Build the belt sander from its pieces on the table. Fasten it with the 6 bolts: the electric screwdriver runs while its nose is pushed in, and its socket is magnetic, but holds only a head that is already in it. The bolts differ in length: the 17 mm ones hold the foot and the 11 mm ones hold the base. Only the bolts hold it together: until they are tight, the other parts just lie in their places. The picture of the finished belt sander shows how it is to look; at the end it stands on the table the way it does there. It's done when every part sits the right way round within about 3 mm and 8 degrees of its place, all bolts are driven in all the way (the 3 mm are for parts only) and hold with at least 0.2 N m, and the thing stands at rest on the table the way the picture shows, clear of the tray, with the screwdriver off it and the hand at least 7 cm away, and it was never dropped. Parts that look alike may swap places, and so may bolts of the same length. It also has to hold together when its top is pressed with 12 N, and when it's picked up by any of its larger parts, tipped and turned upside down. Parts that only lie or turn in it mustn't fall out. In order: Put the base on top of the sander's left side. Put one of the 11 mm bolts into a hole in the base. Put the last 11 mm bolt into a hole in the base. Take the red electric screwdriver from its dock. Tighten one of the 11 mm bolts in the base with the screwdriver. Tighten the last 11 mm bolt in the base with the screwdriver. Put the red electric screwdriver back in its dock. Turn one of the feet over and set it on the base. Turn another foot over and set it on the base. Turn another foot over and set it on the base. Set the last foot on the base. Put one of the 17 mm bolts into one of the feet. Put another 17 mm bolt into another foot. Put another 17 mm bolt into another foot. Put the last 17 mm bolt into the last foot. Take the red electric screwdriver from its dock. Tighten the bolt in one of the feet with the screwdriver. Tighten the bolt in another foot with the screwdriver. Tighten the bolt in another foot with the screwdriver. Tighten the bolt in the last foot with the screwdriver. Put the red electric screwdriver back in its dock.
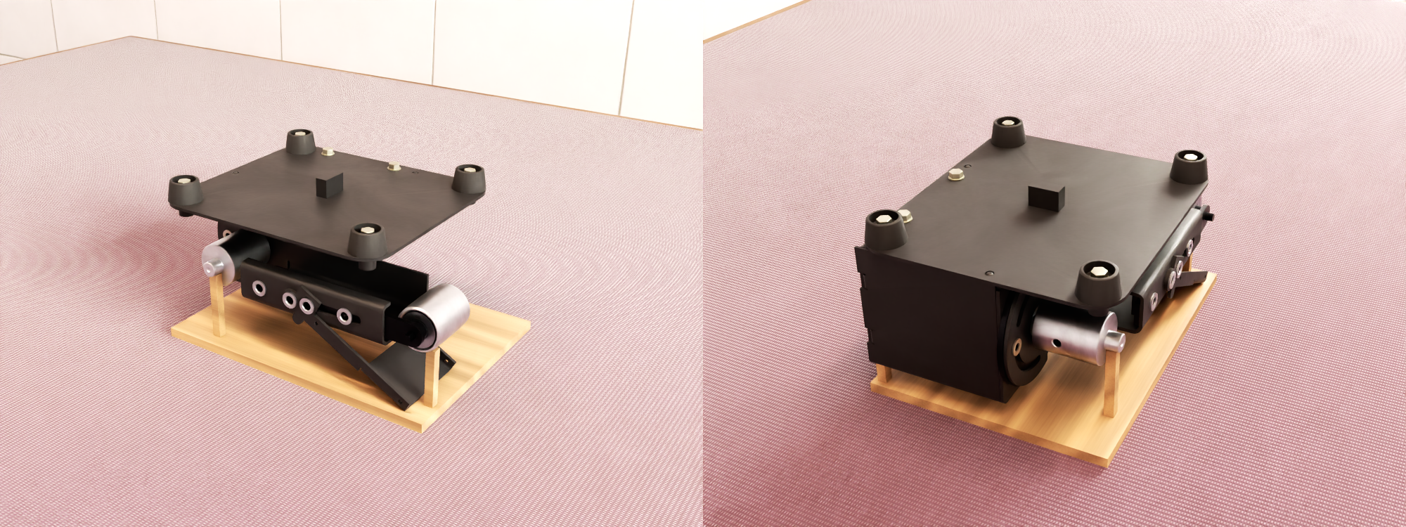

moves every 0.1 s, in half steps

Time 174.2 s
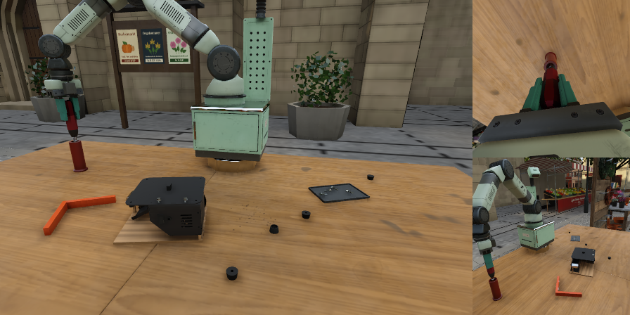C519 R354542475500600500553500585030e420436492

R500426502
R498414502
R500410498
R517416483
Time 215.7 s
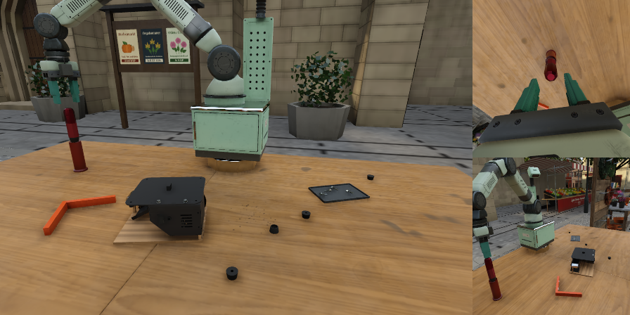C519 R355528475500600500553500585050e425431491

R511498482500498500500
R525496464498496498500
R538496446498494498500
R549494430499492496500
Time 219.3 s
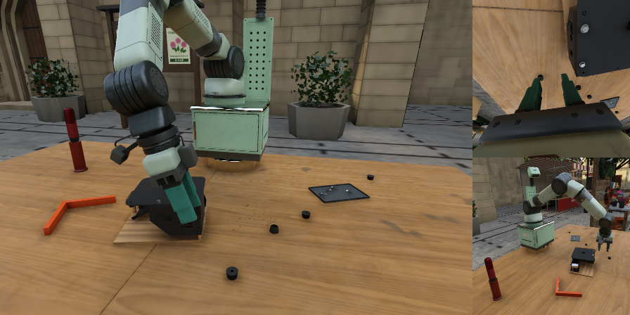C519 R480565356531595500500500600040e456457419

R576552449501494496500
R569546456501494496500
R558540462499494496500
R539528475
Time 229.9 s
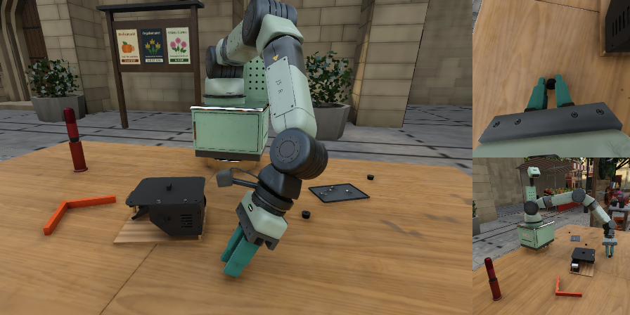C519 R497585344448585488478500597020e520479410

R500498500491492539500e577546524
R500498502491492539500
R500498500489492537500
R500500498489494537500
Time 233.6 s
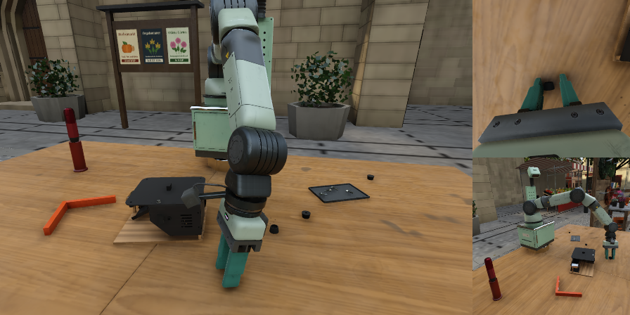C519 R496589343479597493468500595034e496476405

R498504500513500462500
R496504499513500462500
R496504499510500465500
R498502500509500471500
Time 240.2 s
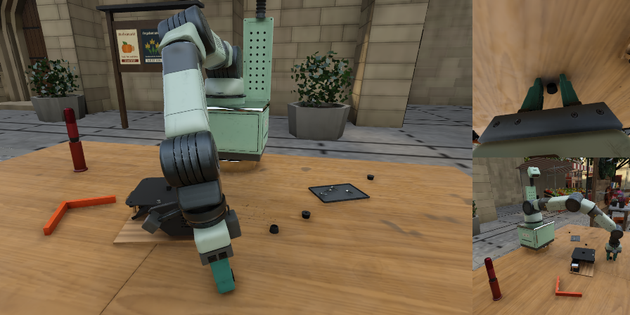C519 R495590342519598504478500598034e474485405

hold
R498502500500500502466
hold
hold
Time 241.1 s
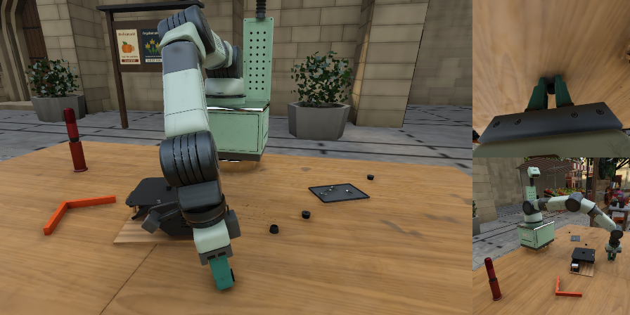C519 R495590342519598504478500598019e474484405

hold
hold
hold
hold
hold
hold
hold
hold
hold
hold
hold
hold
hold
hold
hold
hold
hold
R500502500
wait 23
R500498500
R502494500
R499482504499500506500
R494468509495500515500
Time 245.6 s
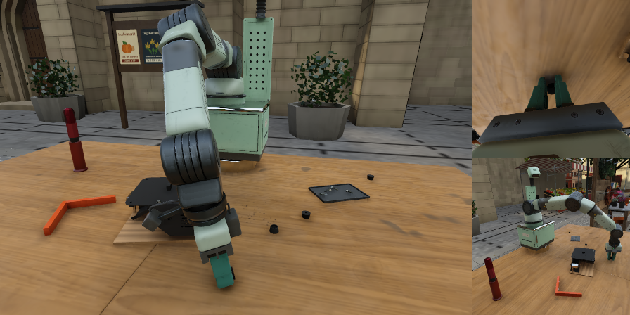C519 R495588342517598504478500598019e475483405

R491458515493500525500
R489454518494500533500
R488456522493500537500
R487458524493500539500
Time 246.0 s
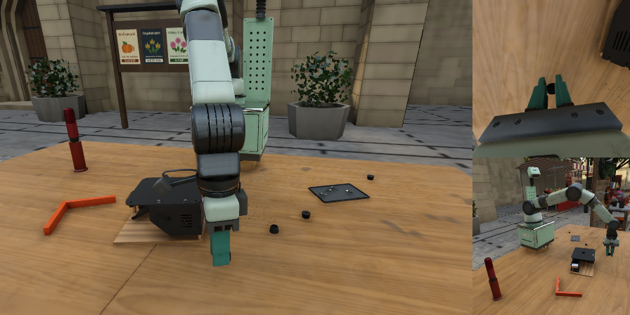C519 R493580346497600499478500598019e484468407

R487462526492500541500
R487462526492500541500
R487464526493500539500
R487466524493500539500
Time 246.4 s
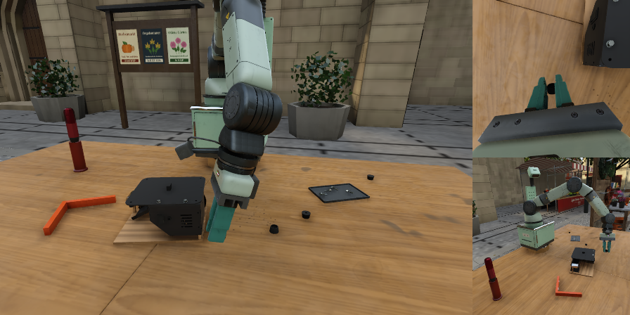C519 R491573350473596494478500598019e502458412

R487470524492500541500
R485472524490500541500
R484474523491502539500
R485476524493502539500
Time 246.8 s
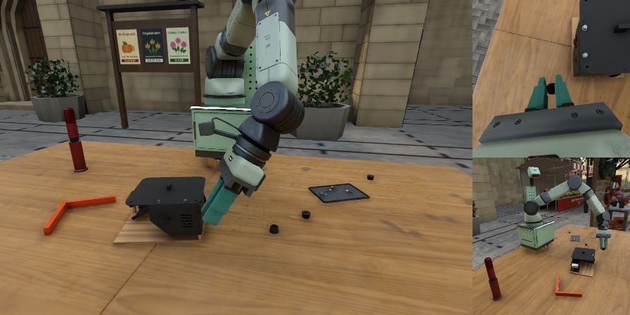C519 R487566356444582487479501598019e519456417

R487478526493500539500
R487480526492500541500e584532528
R485482526493500539500
R485482524493500539500
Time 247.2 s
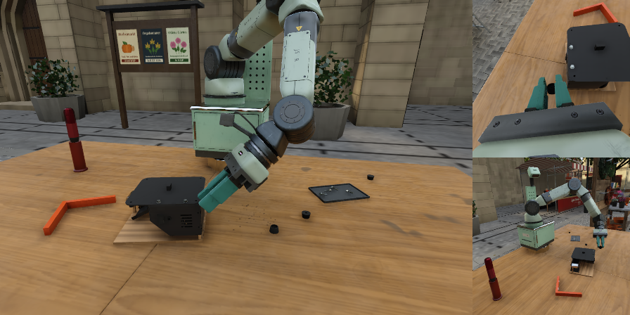C519 R484562361424563484479500598019e535462422

R485484524491500539500
R488486522491500539500
R485488524493500539500
R485490524493500539500
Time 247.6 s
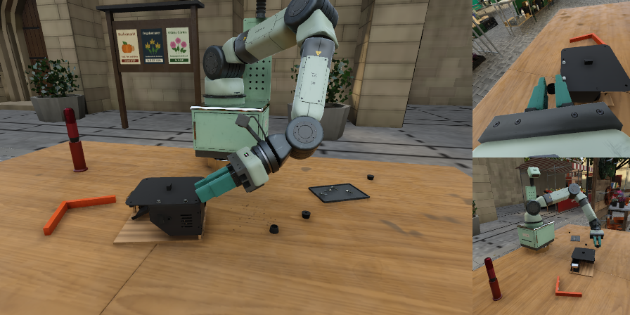C519 R481559366410539480479500598019e547472427

R485492524493500539500
R487494524490500541500
R488502520492502535500
R491512517495500528500
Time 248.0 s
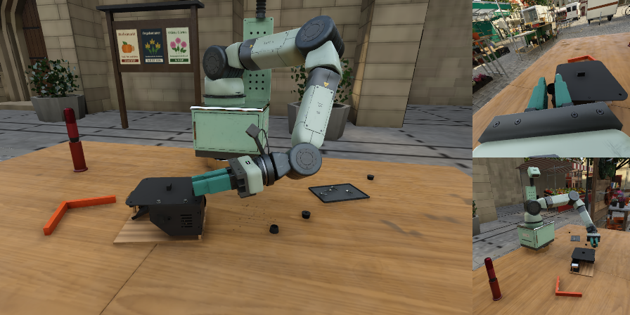C519 R478558370403512479479500598019e555487430

R494514509497500518500
R497514506
R500510502
hold
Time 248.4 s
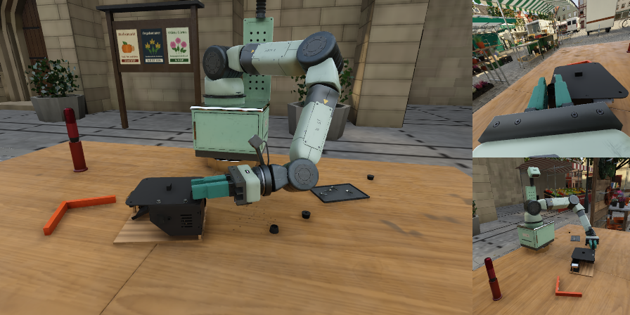C519 R478560372402504479479500598019e556494431

hold
hold
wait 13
R500502498
R502508498
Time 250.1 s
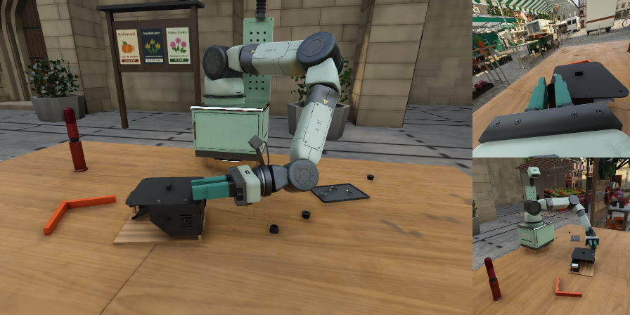C519 R478561372402504479479500598019e556494431

R502510500
R502508500
hold
R500504500
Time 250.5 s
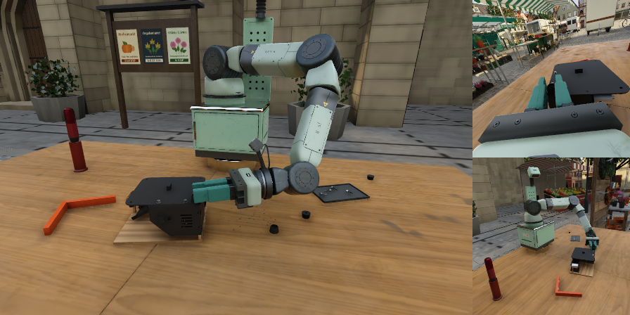C519 R478562372402504479479500598019e555495430

R500504500
R500504500
R500500500
hold
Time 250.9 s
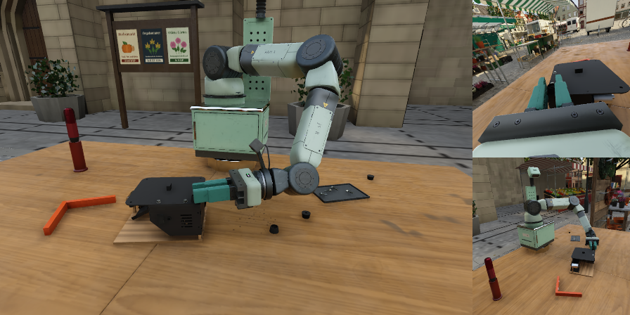C519 R478562372402504479479500598019e555496430

hold
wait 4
R500500500500500500514
R500500500500500500511
hold
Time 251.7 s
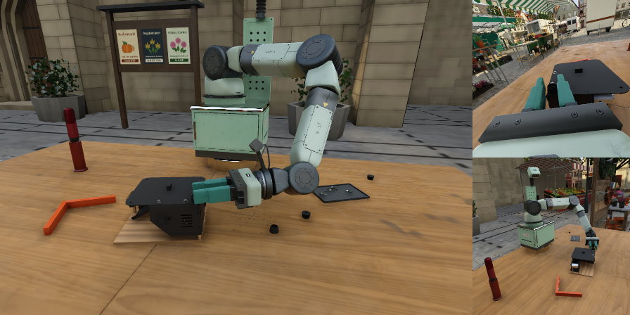C519 R478562372402504479479500598030e555496430

hold
R500496500500500500506
R502484500
R506470501
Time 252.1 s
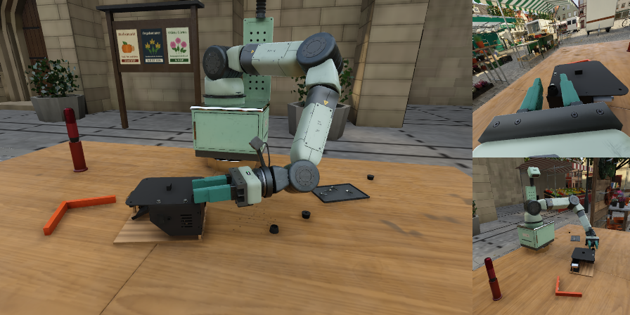C519 R478561372402504479479500598036e556495431

R510464502
R511466504
R510480502
hold
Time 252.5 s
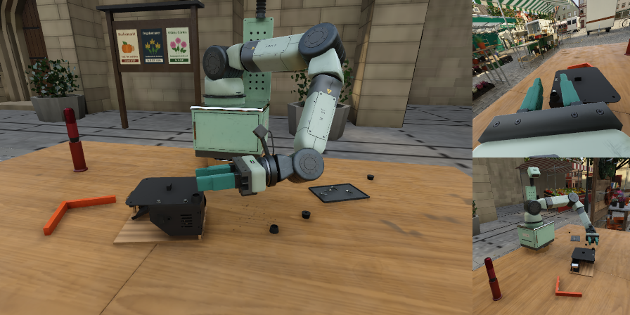C519 R480555372402505479479500598036e557489432

R500500500
hold
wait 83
R500500500500500500504
R504500501500500498500
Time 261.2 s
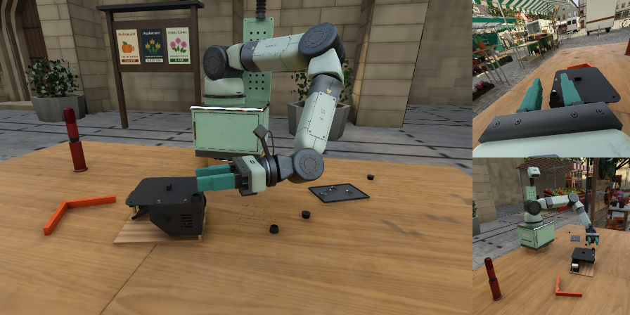C519 R480555372402504479479500598039e557489432

R509502504501500494500
R519506508503500486500
R529510509506500479500
R538512513507500471500
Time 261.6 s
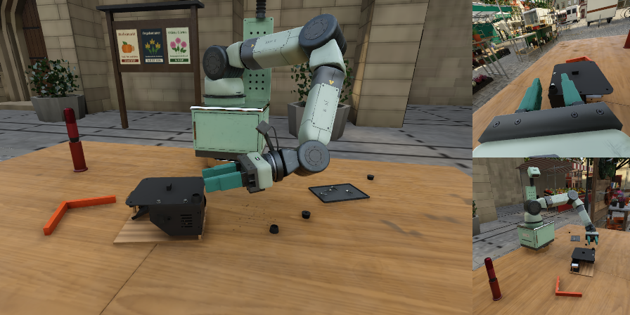C519 R485556374404516479479500598040e557484433

R546514517509500463500
R548514517507500461500
R550514517508500459500
R548516517509500461500
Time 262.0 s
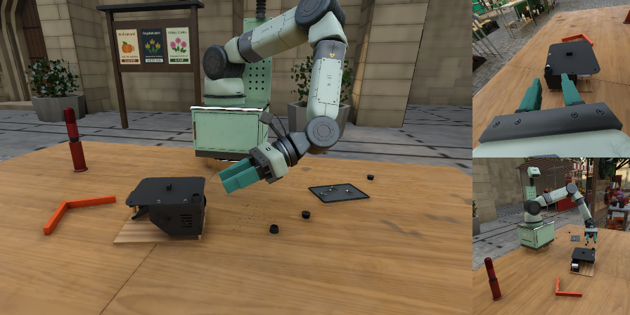C519 R495559377412543480478500598040e554469435

R550516515510500459500
R550516515509500461500
R550516515508500459500
R550518517508500459500
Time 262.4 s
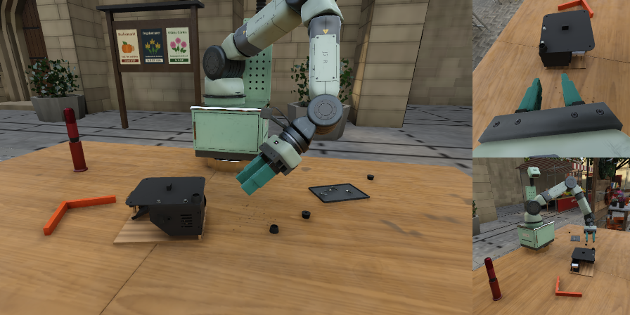C519 R505563381428567484478500598040e547456435

R546516515510500459500
R544516514509498461500
R546516517509498461500
R545518518509500461500
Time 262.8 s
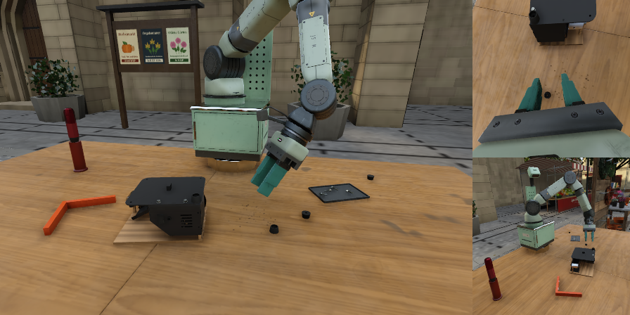C519 R515566384449585488477500597040e537447433

R546518517510500459500
R546518517510500459500
R548516517510500459500
R546516515509500461500
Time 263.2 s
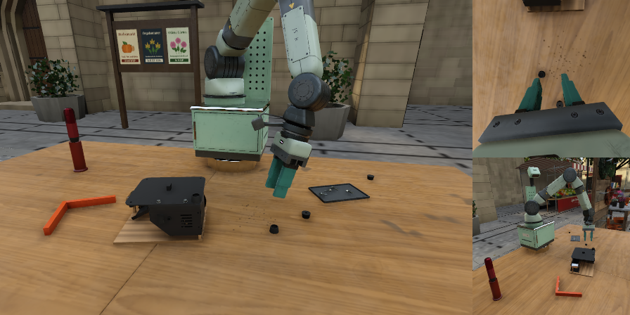C519 R524570388475597494477500597040e525442429

R544518514509500461500
R544518516510500459500
R546516517510498459500
R546516517510498459500
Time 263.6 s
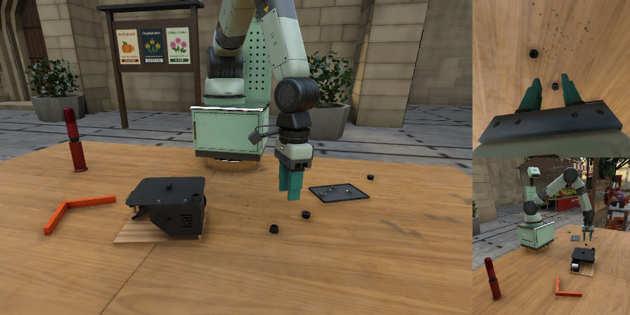C519 R534573391503600500476500597040e510442423

R546516517512500459500
R542516516511500463500
R538514513508500467500
R528512511505500472500
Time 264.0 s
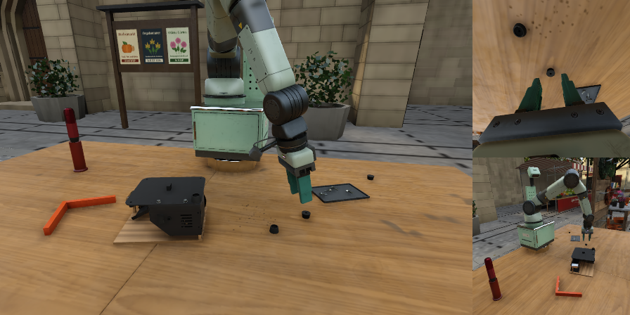C519 R542576394527596507477500597040e493449416

R519508508504500480500
R511504504502500490500
R506500501501500496500
hold
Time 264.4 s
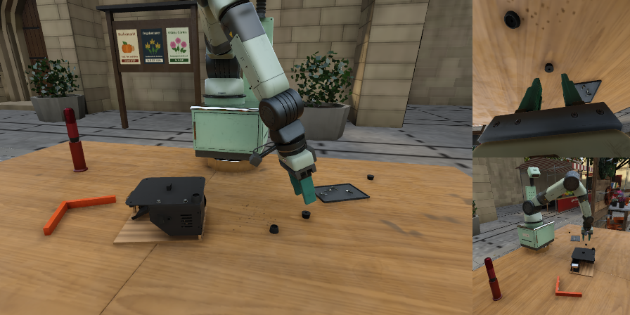C519 R544576394533594508476501597040e487453413

hold
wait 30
R500500500500500500492
R500506500
R500514498
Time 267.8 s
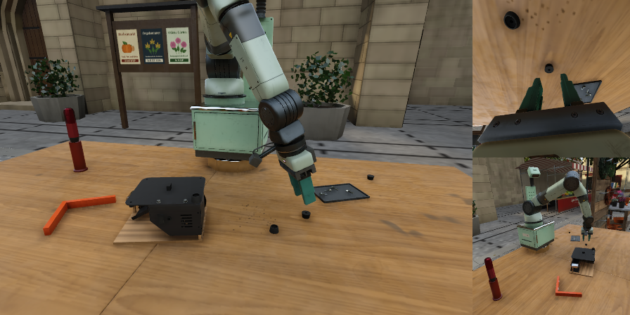C519 R544577394533594508477500597032e487453413

R500528498
R502542498
R502548500
R500546498
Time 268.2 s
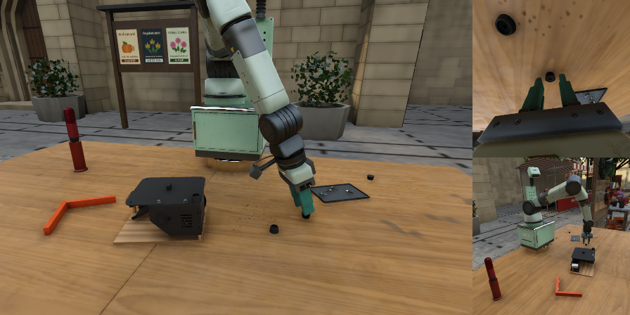C519 R544584394533594508477500597032e488459410

R498532498500500500500
R500518500
R500508500
hold
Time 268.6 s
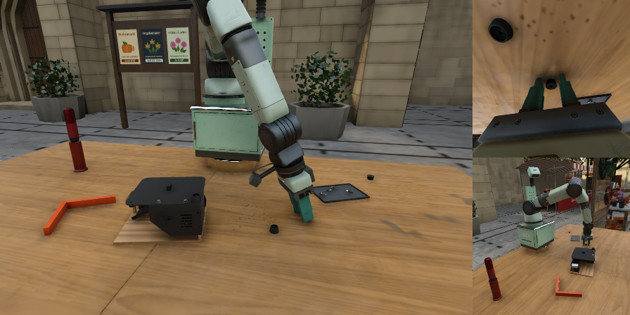C519 R544589394533594508476500597032e489463409

hold
R500500500500500500468
hold
hold
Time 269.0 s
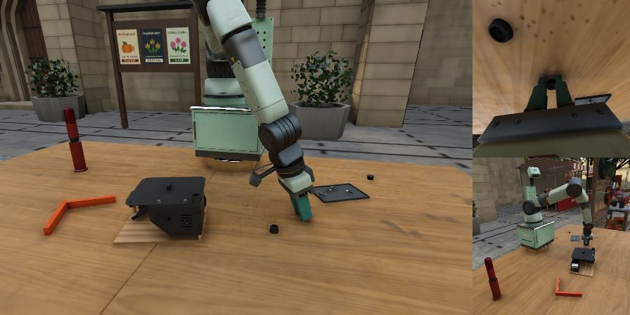C519 R544589394533594508476500597020e489463409

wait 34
R500498500
R500494500
R500490498500500502500
R501488496498500512500
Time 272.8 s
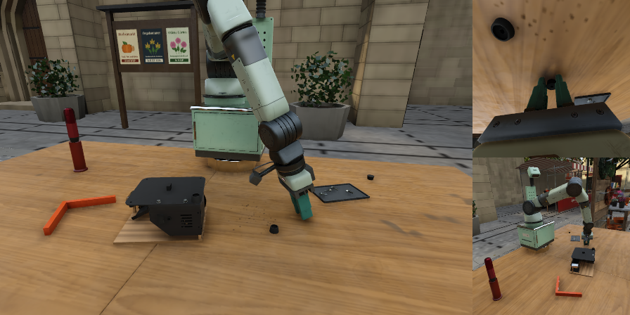C519 R544588394533594508477500597020e489462409

R503486494496500522500
R505488493492500531500
R504494491492500535500
R506496491491500537500
